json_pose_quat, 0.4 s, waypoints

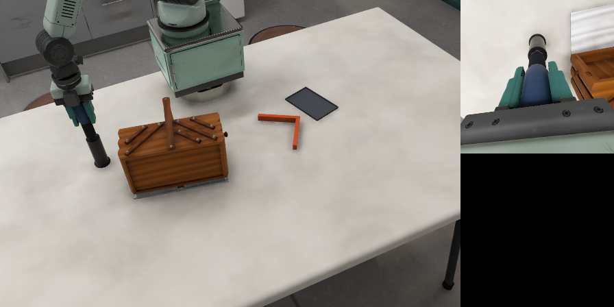R 218 -405 173, 0 0 -100, 22 97 0, 34. Camera 1240 -337 920, -67 22 -70, 39 92 -8
{"arm": {"position": [0.218, -0.405, 0.173], "rotation": [0.001, 0.113, 0.994, 0.001], "gripper": 0.034}}

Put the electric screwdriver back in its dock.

{"arm": {"position": [0.218, -0.405, 0.171], "rotation": [0.004, 0.105, 0.994, 0.000], "gripper": 0.001}}
